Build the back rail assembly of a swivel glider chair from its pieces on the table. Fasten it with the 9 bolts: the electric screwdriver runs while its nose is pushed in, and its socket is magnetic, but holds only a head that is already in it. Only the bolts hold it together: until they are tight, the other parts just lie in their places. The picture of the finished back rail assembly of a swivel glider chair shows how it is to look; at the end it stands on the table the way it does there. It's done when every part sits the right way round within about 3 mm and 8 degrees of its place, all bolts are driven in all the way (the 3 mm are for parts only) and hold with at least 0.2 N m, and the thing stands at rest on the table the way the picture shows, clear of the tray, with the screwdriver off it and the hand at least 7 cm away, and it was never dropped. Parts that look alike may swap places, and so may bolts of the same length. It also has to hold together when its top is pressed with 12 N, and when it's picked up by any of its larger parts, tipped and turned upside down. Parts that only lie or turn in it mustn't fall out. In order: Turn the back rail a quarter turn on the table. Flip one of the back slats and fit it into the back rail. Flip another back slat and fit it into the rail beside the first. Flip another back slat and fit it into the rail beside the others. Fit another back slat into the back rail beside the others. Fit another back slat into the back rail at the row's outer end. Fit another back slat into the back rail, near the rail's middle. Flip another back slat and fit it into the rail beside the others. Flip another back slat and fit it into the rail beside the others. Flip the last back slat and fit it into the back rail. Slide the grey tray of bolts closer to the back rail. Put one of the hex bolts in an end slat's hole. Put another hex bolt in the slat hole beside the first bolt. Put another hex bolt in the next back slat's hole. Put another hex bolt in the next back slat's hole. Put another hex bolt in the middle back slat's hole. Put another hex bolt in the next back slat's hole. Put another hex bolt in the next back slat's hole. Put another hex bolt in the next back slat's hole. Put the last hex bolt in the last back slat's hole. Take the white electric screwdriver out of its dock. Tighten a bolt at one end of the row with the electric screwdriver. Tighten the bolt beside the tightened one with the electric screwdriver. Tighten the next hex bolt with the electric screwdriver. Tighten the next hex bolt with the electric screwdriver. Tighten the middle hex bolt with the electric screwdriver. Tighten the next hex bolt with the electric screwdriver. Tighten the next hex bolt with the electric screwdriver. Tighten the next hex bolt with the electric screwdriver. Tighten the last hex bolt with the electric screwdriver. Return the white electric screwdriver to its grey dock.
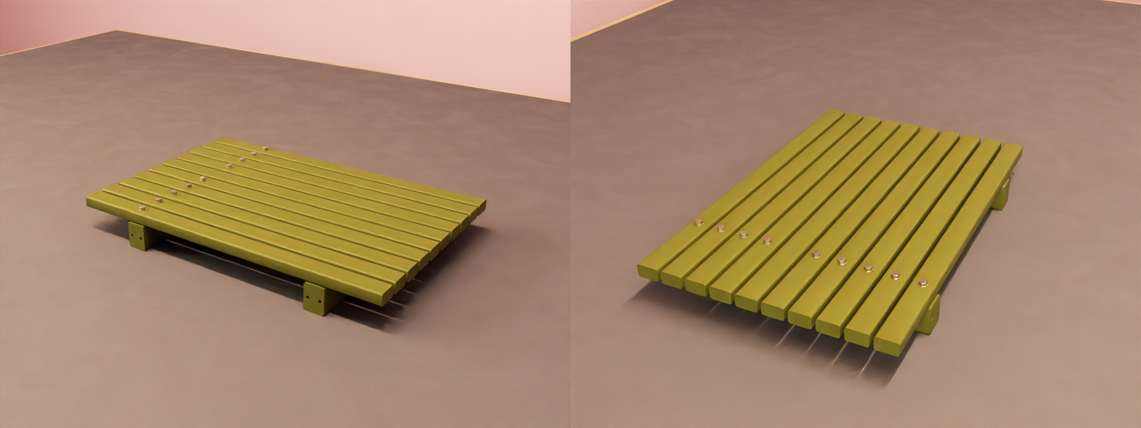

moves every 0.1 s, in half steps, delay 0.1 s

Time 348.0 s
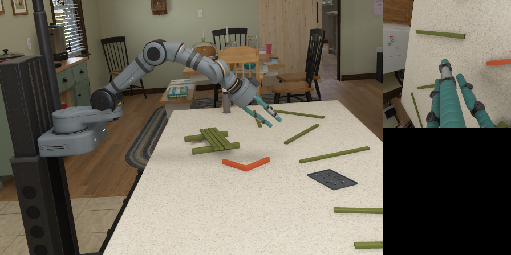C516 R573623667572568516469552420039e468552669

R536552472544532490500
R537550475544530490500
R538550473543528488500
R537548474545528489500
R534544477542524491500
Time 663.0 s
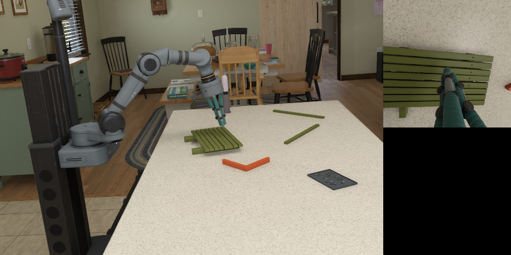C516 R526638734525597499583478448003e451564717

R510498502503508497500
hold
hold
hold
hold
B500503500
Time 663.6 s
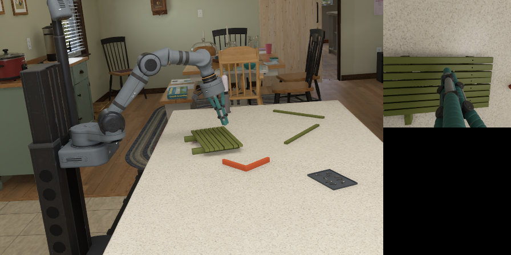C516 R527638734526596499580478445003e452564717

B500510500
B500520500
B500531500
B499540500
B499548500
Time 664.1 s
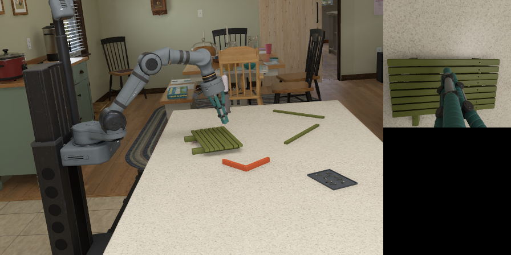C516 R528638744526596500580478445003e452564730

B500555500
B500560500
B500564500
B500566500
B499567500
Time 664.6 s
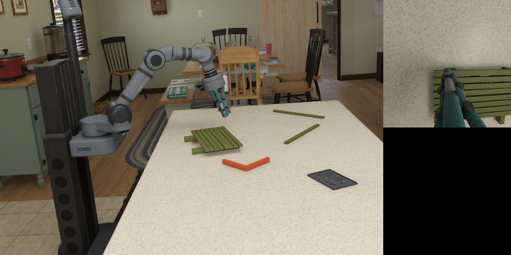C516 R530638776526596500580478445003e455564763

B499566500
B500564500
B500560500
B500554500
B500548500
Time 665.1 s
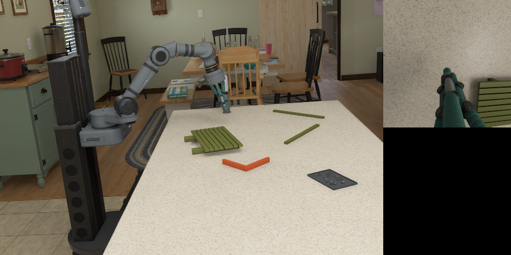C516 R533638812526596499580478445003e458564797

B500540500
B500531500
B499521500
B500511500
hold
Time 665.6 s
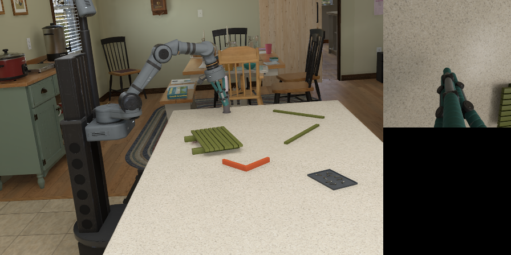C516 R534638829526596499580478445003e459564812

hold
hold
hold
hold
hold
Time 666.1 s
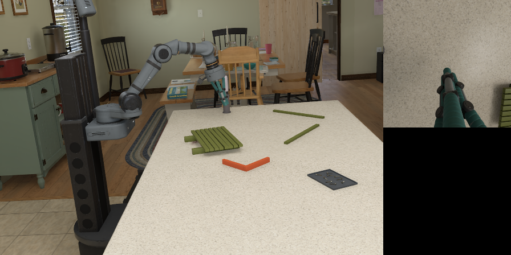C516 R534638829526596499580478445003e459564812

hold
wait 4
R503500501
R508502503503506497500
R518504506507514495500
R530504509509524492500
